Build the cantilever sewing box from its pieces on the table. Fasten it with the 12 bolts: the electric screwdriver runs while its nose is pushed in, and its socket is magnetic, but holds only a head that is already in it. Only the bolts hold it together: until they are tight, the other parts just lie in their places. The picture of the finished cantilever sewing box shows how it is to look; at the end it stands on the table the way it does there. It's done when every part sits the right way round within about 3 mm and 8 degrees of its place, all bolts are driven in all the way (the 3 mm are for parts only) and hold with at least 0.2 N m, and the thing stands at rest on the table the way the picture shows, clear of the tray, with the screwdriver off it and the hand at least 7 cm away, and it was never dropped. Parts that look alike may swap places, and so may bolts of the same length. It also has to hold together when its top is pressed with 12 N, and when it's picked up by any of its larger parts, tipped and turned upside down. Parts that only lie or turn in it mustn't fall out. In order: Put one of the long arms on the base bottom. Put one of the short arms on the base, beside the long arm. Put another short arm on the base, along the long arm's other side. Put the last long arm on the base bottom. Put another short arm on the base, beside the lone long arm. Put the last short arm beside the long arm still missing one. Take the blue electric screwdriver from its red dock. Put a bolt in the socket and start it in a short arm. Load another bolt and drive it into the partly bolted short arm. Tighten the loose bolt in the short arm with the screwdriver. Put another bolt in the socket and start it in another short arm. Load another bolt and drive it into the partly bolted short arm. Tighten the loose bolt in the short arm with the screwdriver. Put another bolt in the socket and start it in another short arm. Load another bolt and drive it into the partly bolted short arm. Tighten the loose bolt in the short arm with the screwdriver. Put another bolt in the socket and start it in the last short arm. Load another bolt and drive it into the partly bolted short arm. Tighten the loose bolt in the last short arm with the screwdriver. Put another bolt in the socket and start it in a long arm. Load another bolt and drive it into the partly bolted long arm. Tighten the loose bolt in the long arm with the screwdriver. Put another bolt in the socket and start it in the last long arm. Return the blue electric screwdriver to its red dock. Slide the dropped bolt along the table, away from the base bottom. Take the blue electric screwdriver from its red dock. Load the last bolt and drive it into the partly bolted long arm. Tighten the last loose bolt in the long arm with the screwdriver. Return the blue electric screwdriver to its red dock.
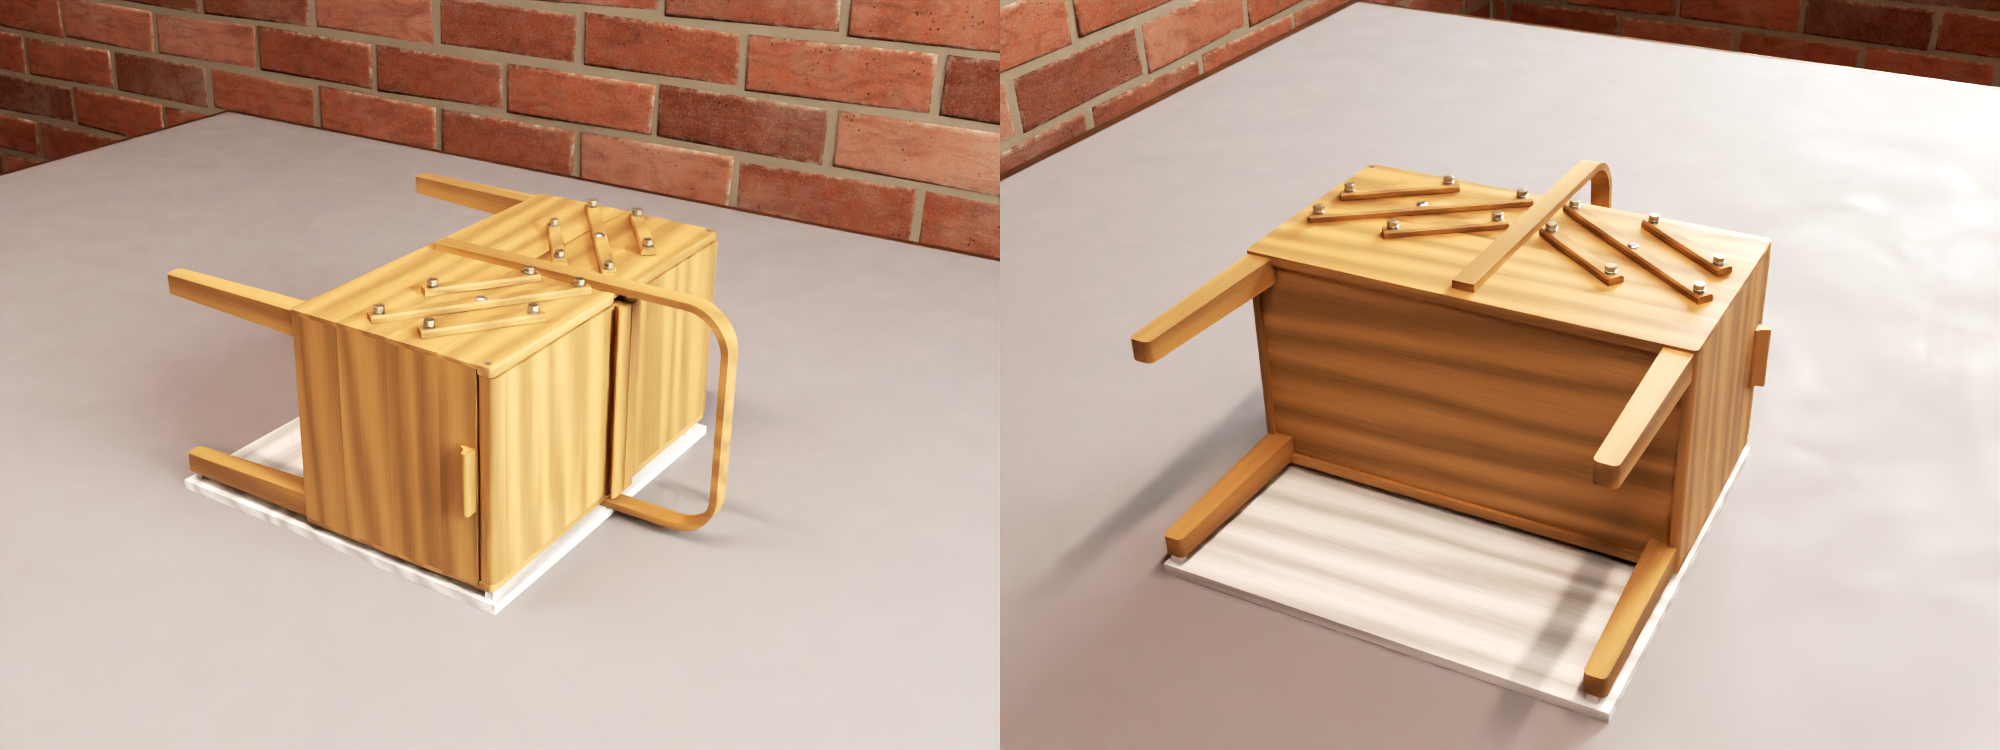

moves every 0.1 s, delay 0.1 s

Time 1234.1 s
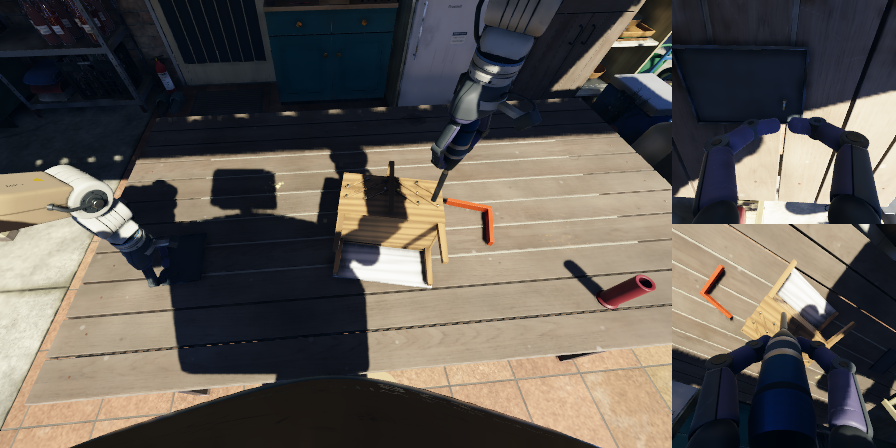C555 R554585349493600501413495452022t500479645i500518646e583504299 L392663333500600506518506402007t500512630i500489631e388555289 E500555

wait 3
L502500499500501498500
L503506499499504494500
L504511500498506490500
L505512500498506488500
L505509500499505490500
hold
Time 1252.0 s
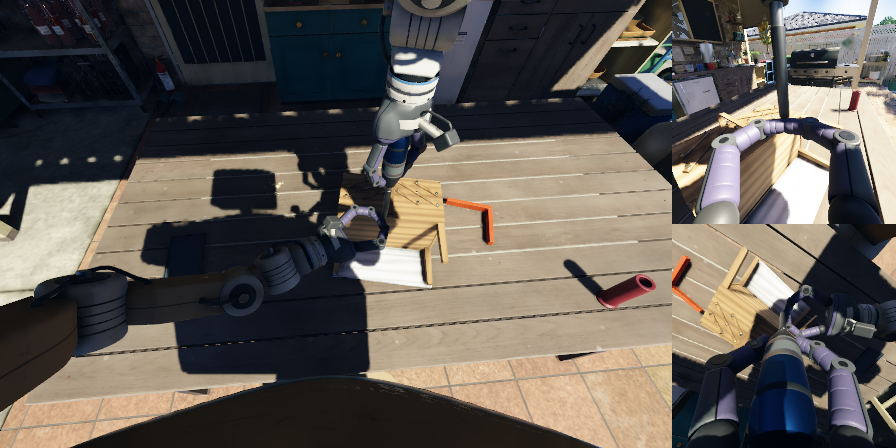C555 R526586339495600500412495453022t500479646i500518646e564503299 L524617339584500555555504416000t500505630i500496630e419591280 E500555

hold
Lt500496497
L501498499t500496498i500506497
hold
Lt500497498i500505497
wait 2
L501500500
L501502500
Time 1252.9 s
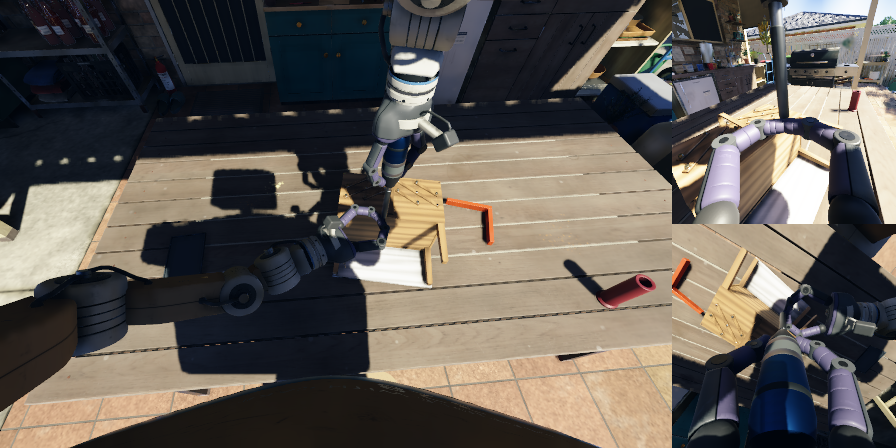C555 R526586339495600500412496452022t500479646i500518646e564503299 L524617339584500555555504416000t500505629i500496630e419591280 E500555

Rt500522490 L500504499
L500505499i500504498
L500506499
L500505499
L500504499
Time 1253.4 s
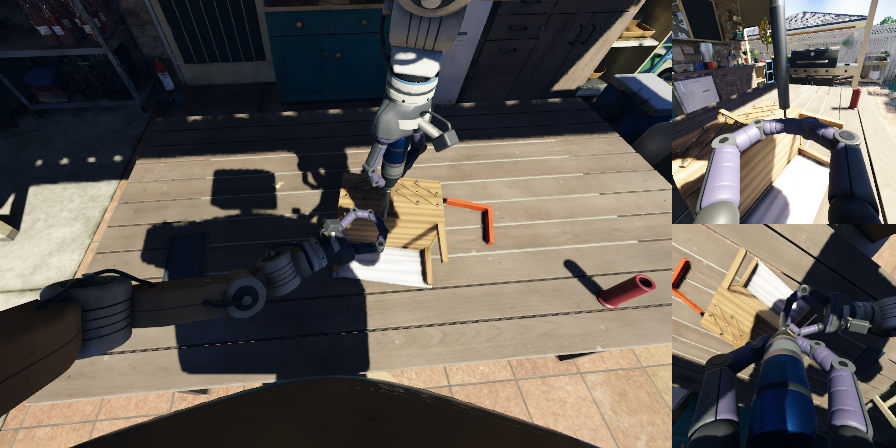C555 R525586339494600500412495452022t500479646i500518646e565503299 L524620339584500555555504416000t500505630i500496630e420592279 E500555

L500502499
hold
hold
L500499499
hold
hold
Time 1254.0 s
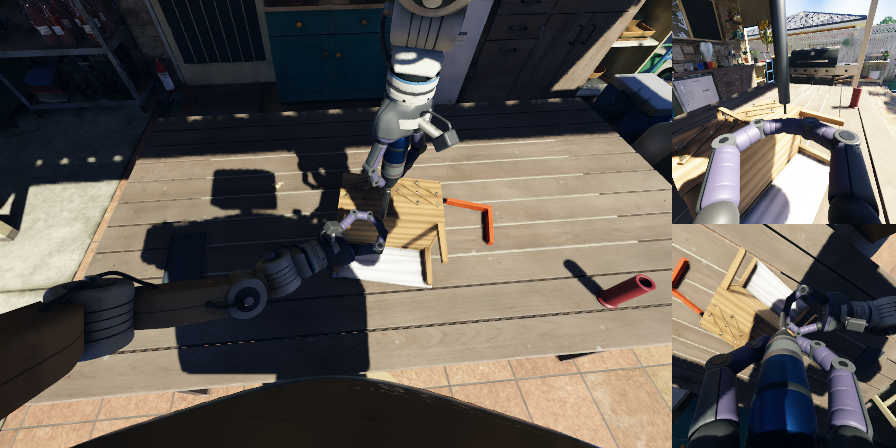C555 R525586339494600500412495452022t500479646i500518646e565503299 L524621340584500555555504416000t500505630i500496630e421593279 E500555

hold
hold
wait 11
L497499497
L491500494
L485500490499500501500e484496500
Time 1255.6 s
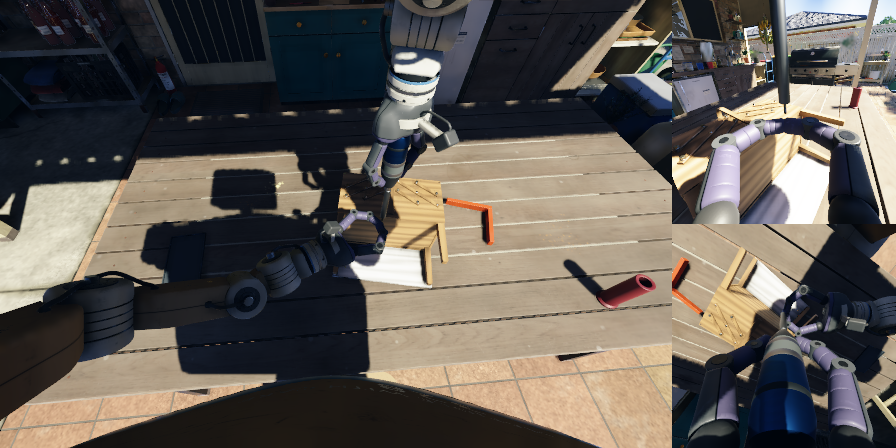C555 R525586339494600500412495452022t500479646i500518646e565503299 L524621339584500555555504416000t500505630i500496630e421593278 E500555

L480499488499501503500
R504498497 L482496488497503507500
R512499495 L487494488495506511500
R522500494 L496492487493508515500
R530501493 L507492486492509516500
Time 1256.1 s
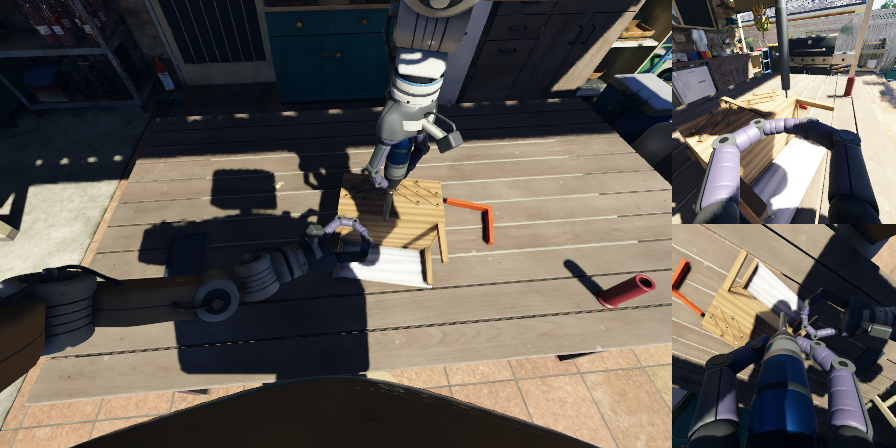C555 R528586338494600500412495452022t500479646i500518646e568503300 L516621334585510551551505414000t500505630i500496630e409588280 E500555

R536502492e531497498 L515492485493508515500
R539503490 L521493486495507512500
R539503489 L528495487496506508500
R538503489 L534496490498503504500e530496514
R538503490 L538498491
